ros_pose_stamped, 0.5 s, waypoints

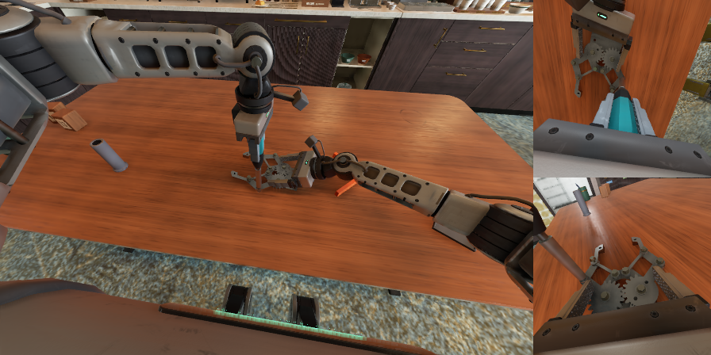R 494 26 793, 21 87 -45, 97 -24 0, 103. L 425 76 935, 0 0 -100, -99 12 0, 30. Base. Head 8 52. Camera 112 10 1238, 61 8 -79, 14 -99 0
right_pose: {position: {x: 0.4940, y: 0.0258, z: 0.7928}, orientation: {x: -0.669, y: -0.527, z: -0.412, w: 0.324}}
right_gripper: {position: 0.1027}
left_pose: {position: {x: 0.4250, y: 0.0761, z: 0.9348}, orientation: {x: -0.661, y: 0.750, z: 0.001, w: 0.002}}
left_gripper: {position: 0.0301}
base: {forward: 0.0000, left: 0.0000, turn_left: 0.000}
head: {pan: 0.138, tilt: 0.908}

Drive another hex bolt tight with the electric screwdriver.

right_pose: {position: {x: 0.4911, y: 0.0233, z: 0.7742}, orientation: {x: -0.677, y: -0.534, z: -0.396, w: 0.315}}
left_pose: {position: {x: 0.4263, y: 0.0763, z: 0.9260}, orientation: {x: -0.661, y: 0.750, z: 0.000, w: 0.001}}
left_gripper: {position: 0.0201}
base: {forward: -0.0001, left: 0.0000, turn_left: 0.000}
head: {pan: 0.138, tilt: 0.907}
